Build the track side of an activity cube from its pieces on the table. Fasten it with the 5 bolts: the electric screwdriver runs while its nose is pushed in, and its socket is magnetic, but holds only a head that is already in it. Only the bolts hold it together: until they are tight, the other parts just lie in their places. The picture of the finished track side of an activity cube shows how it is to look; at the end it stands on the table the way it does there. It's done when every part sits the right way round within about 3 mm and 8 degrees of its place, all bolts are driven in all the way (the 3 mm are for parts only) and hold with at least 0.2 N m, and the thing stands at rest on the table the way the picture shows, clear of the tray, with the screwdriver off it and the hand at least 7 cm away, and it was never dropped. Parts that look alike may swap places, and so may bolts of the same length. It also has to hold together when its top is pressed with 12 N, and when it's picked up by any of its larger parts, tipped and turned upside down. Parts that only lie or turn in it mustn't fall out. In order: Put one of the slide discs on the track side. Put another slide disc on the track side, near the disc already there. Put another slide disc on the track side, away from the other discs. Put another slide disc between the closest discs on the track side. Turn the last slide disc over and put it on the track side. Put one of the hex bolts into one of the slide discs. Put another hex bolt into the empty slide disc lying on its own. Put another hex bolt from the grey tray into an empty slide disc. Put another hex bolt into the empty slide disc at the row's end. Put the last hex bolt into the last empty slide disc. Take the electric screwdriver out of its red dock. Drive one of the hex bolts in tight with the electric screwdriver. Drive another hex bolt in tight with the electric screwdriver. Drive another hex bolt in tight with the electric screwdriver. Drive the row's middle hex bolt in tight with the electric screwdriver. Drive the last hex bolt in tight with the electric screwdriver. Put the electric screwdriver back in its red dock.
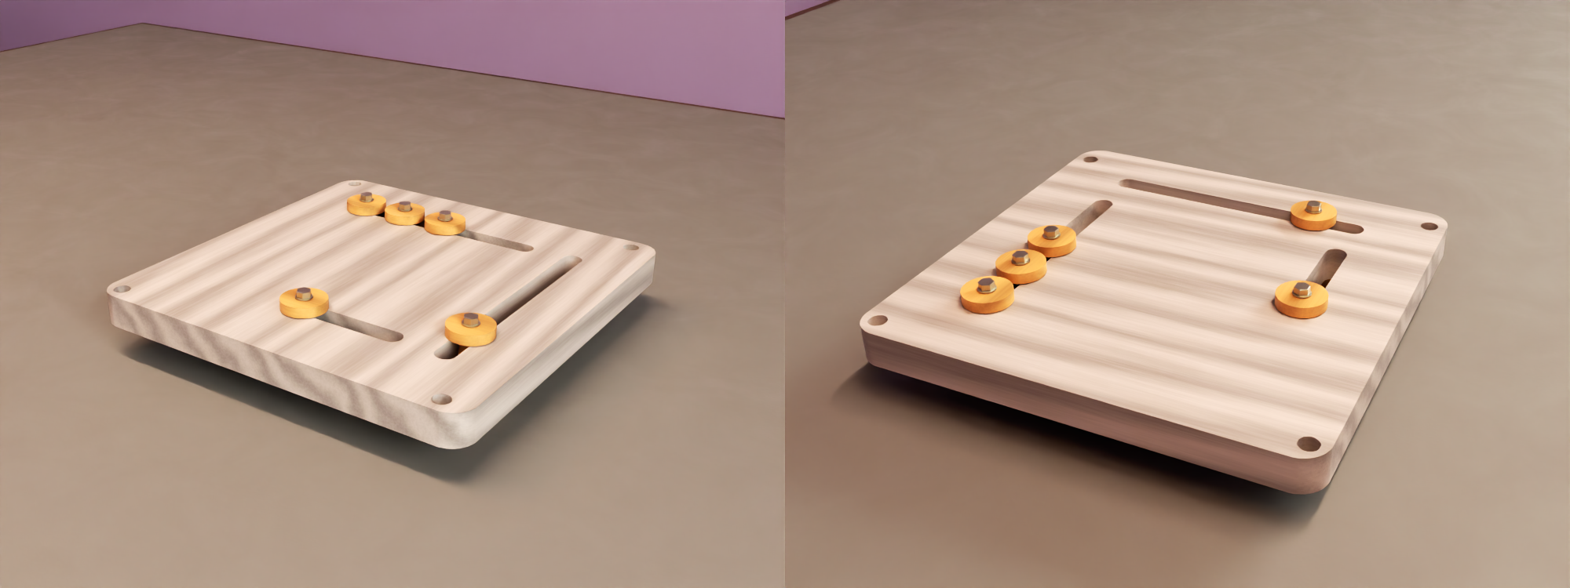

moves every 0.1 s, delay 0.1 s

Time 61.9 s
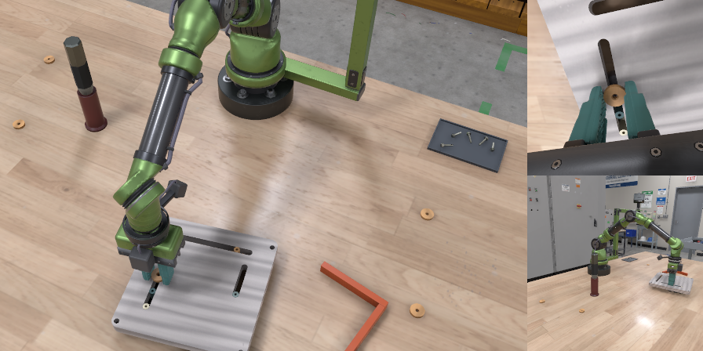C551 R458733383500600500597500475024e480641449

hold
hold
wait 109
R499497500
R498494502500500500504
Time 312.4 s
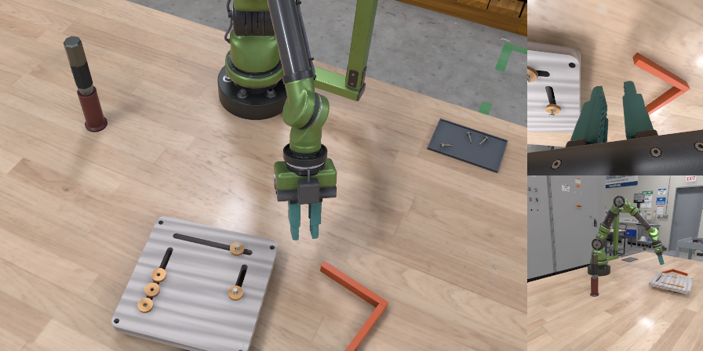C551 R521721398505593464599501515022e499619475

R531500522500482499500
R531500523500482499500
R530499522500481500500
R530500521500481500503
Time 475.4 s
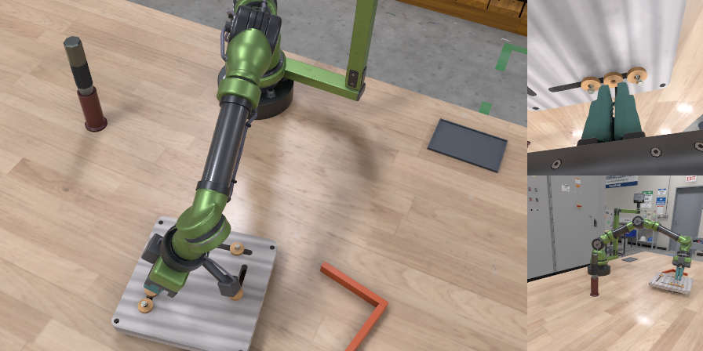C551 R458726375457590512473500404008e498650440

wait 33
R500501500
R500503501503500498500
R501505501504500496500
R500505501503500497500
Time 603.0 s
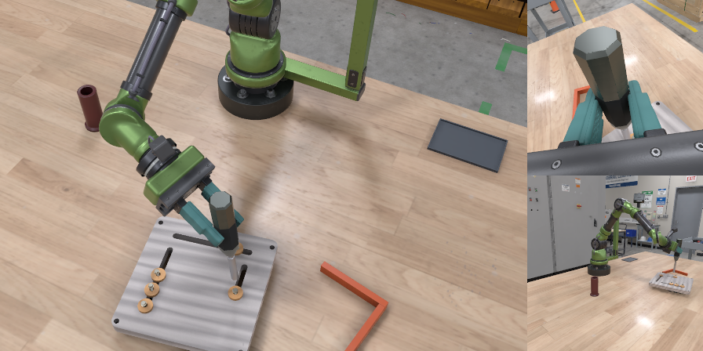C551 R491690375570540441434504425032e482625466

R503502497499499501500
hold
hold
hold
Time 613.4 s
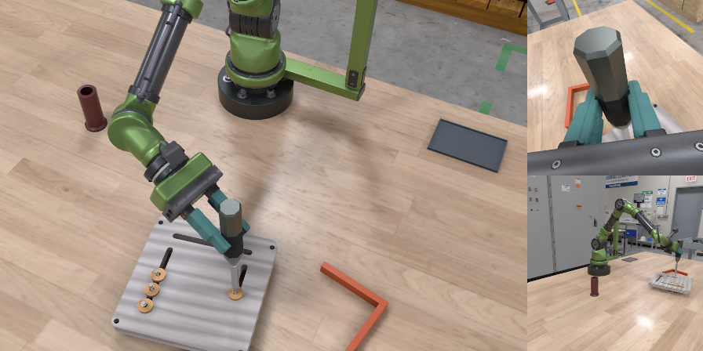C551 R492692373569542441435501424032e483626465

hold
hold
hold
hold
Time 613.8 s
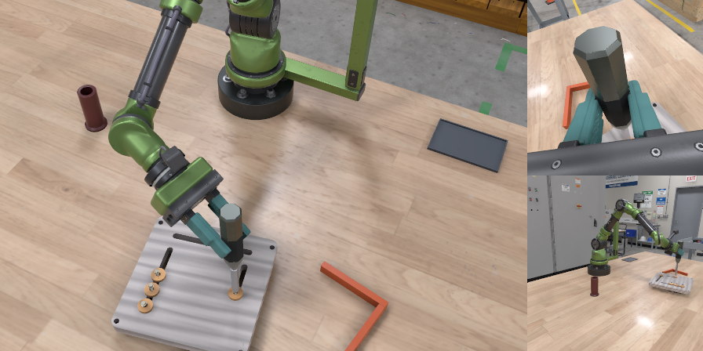C551 R492693373569542441435501424032e483626464

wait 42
R499500500
hold
R499501500
R500502500
hold
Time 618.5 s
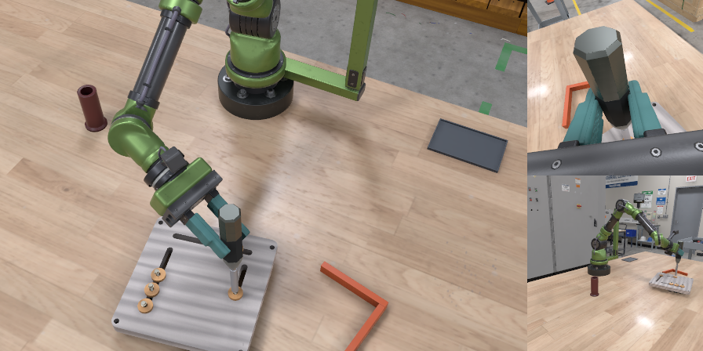C551 R492694373569542441435501424032e483626464

R500501501
hold
hold
hold
R500499500500500501500
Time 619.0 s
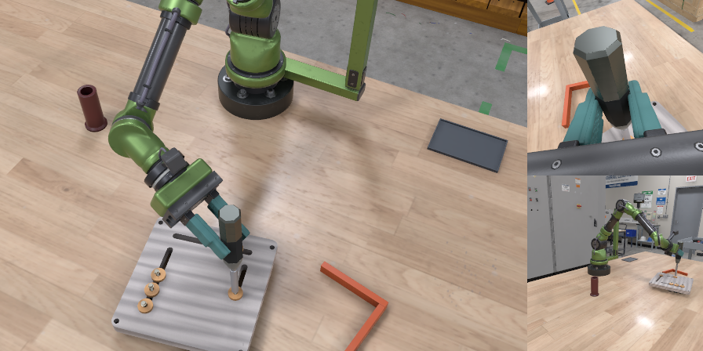C551 R492694373569542441435501424032e482627464

hold
hold
hold
hold
hold
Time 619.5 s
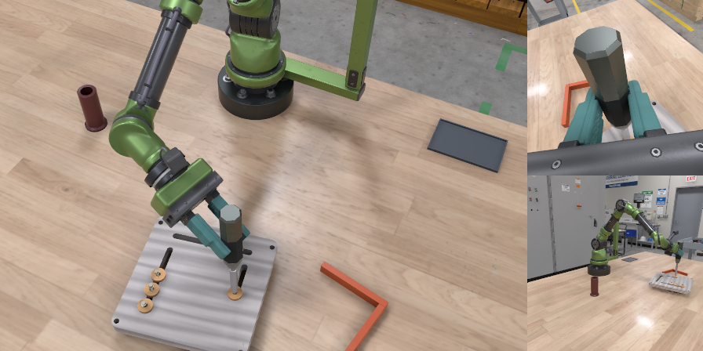C551 R492694373569543441435500424032e483626464

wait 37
R500500500
R501500499
R502501500
R501501501
hold
R498500501
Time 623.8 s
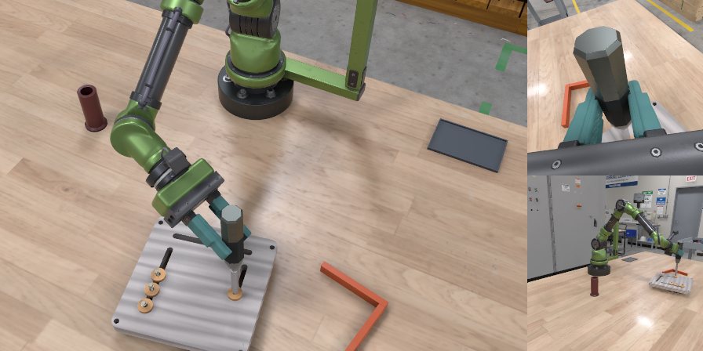C551 R493695373569543441435500424032e483626464

R498500500
R499500499
hold
R501500499
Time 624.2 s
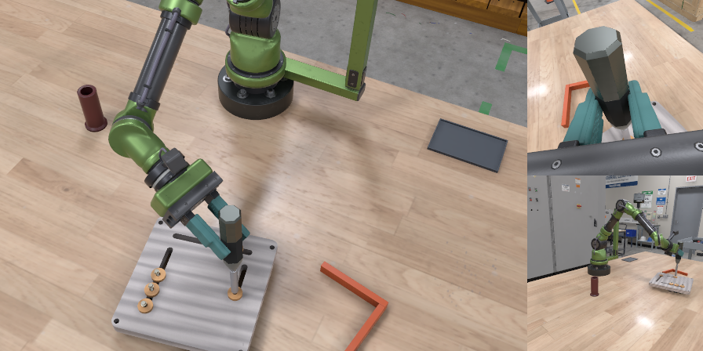C551 R492695373569542441435500424032e483627464

R501500500
hold
hold
hold
R500499500
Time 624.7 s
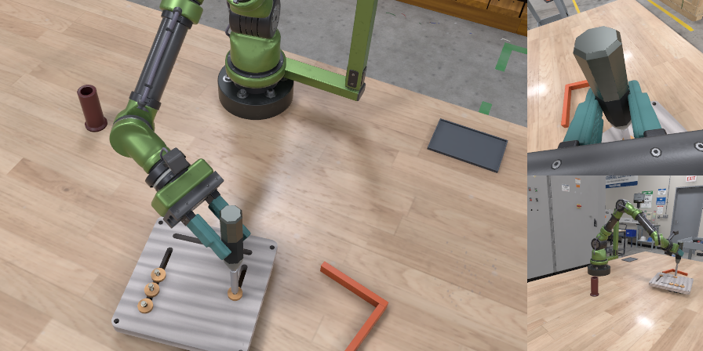C551 R493695373569543441435500424032e483626464

hold
hold
hold
hold
Re494499503
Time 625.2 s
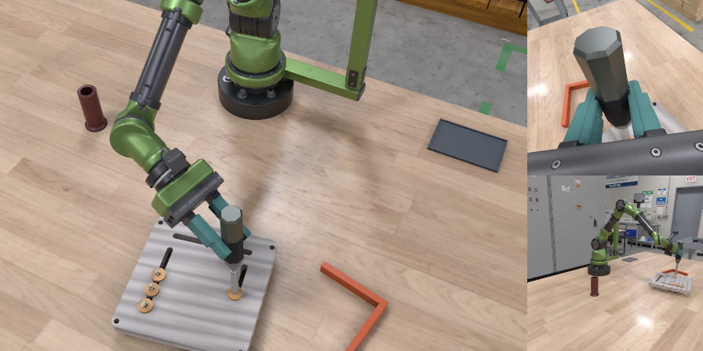C551 R493695373569543441435500424032e483627464

hold
hold
hold
hold
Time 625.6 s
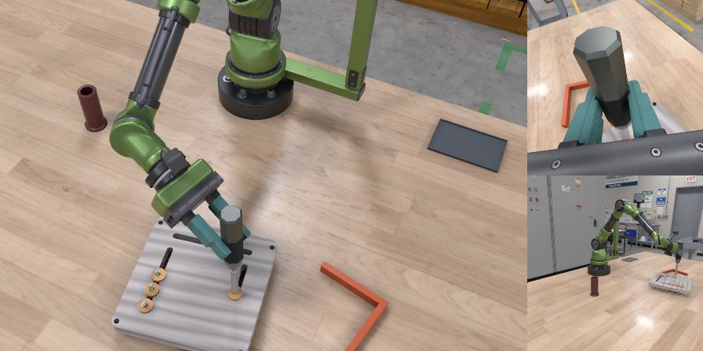C551 R493695373569543441435500424032e481626465

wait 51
R500500500
R499502500
R499505501
R499506501
R499506501
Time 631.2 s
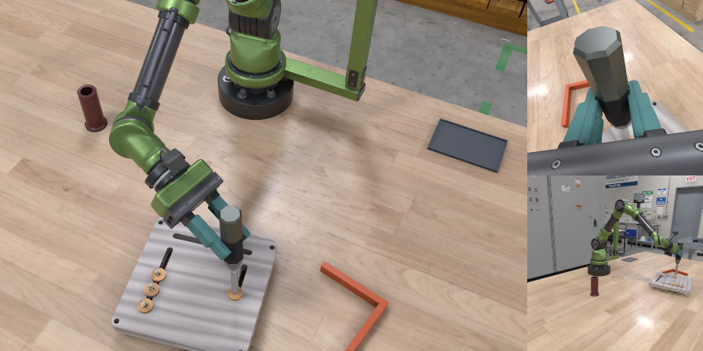C551 R492695373569542441435500424032e481627464

hold
hold
hold
R500503500
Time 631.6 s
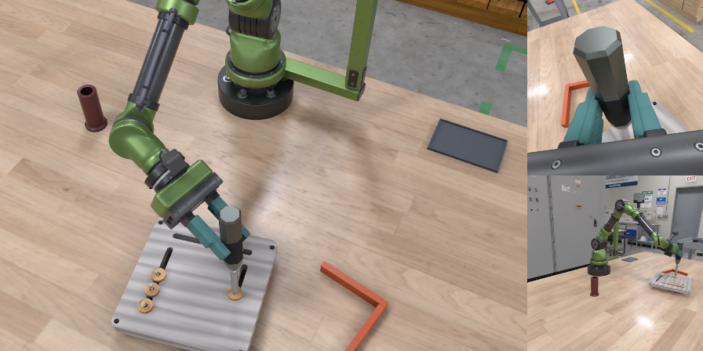C551 R492695373569542441435500424032e481627464

R500502500
R500500500
hold
hold
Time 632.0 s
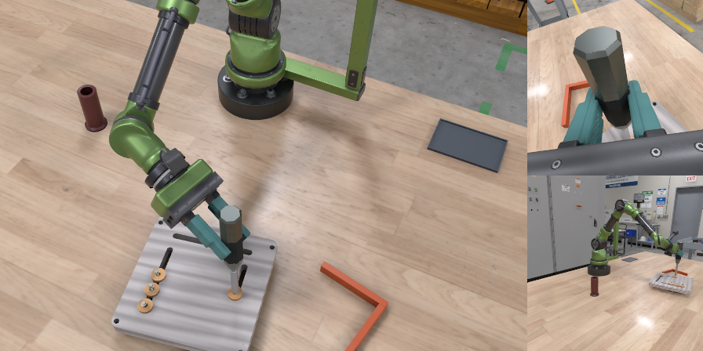C551 R492695373569542441435500424032e481627464

hold
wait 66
R500503500
R500504501
R499504501
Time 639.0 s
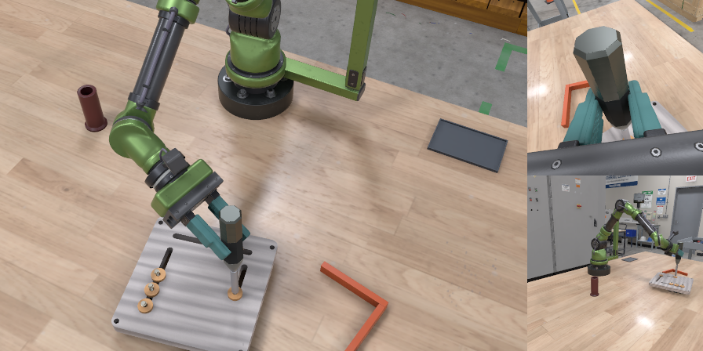C551 R492695373569542441435500424032e481627464

R499504501
R500504500
R500505500
hold
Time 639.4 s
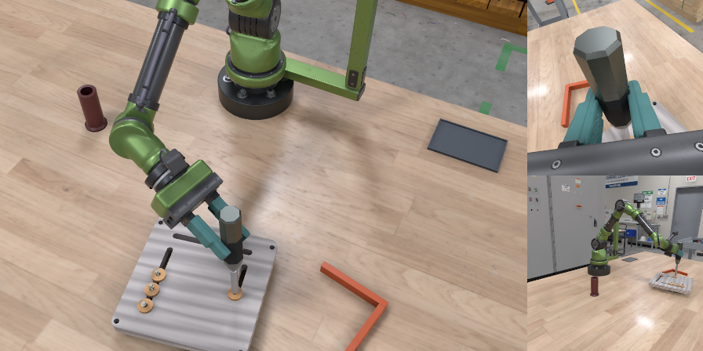C551 R492695373569542441435500424032e481627464

hold
R500505500
hold
hold
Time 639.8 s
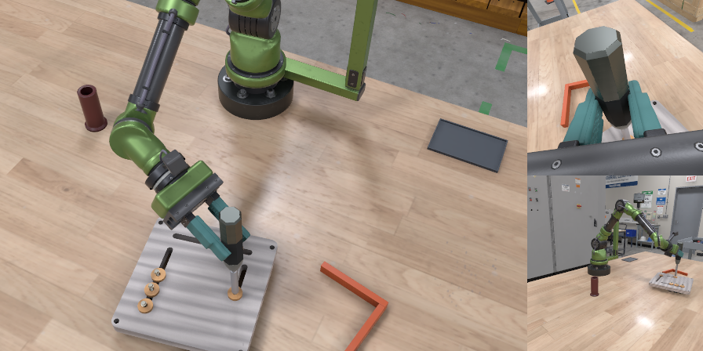C551 R492696373569542441435500424032e481627464

R500504501
R500505501
hold
hold
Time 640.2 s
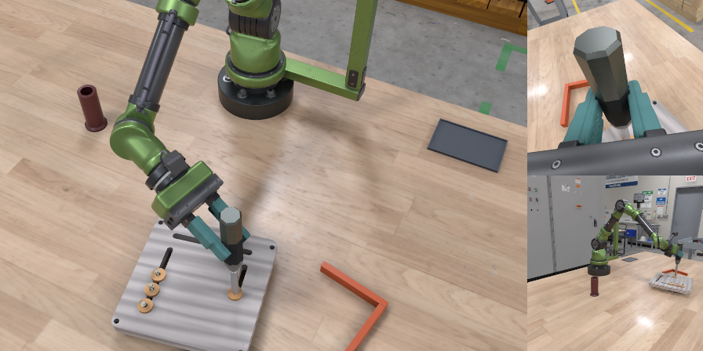C551 R492696373569542441435500424032e481627464

R499505500
hold
hold
R499505501
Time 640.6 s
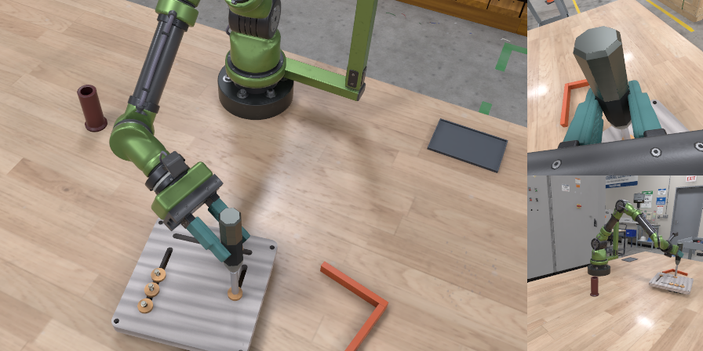C551 R492696373569542441435500424032e480627464

hold
R498505501
hold
R498505501
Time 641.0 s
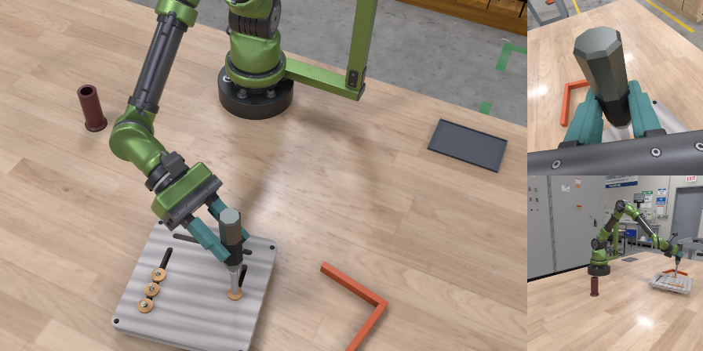C551 R492697373569541441435500424032e480627464

hold
R498505501
R498505501
R497506501
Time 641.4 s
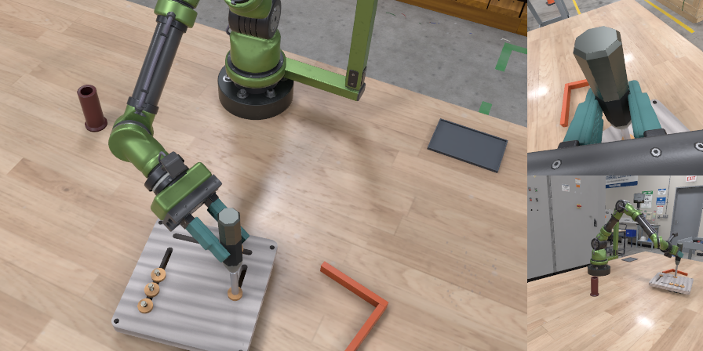C551 R492697373569541441435501424032e480627463

hold
hold
hold
hold
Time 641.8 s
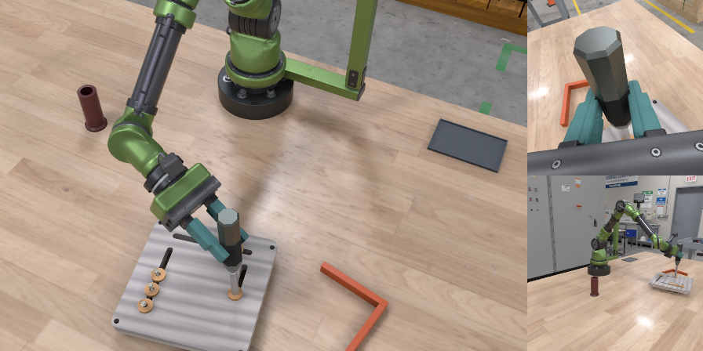C551 R492697373570541441435501424032e480628463

R498506501
hold
hold
hold
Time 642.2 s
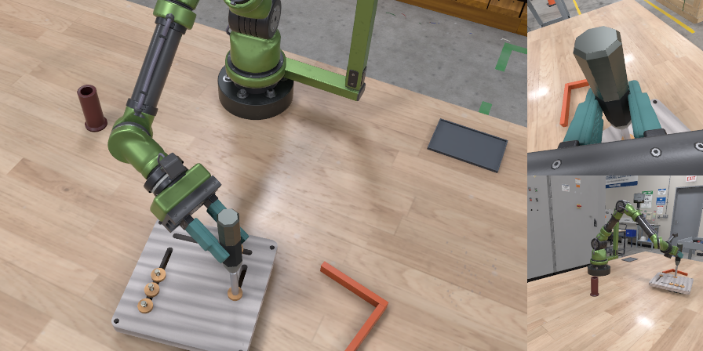C551 R492697373570541441435501424032e480628463

hold
hold
R498506501
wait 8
Re488500506
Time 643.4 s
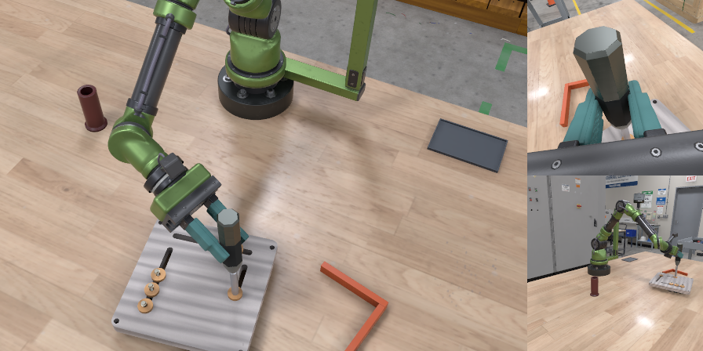C551 R492697373570541441435501424032e480628463

hold
hold
hold
hold
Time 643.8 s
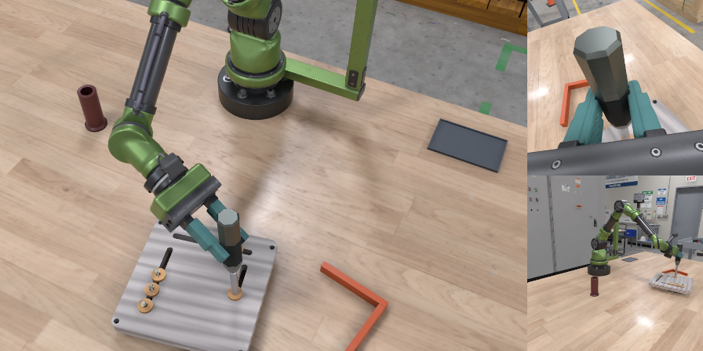C551 R492697373570541441435501424032e477628465

hold
hold
hold
hold
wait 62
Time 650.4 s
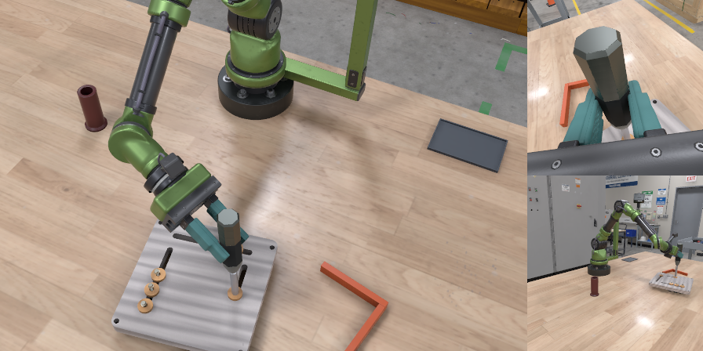C551 R492697373570541441435501424032e477628465

hold
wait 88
R499504501
R502501500
R501500499501500501500
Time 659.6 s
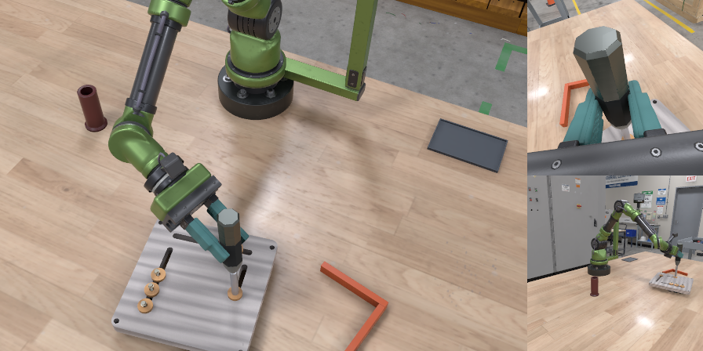C551 R492697373569541441435501424032e477628465

R498501499501500499500
R494502500501500495500
R490502500501500491500
R485502500501500488500
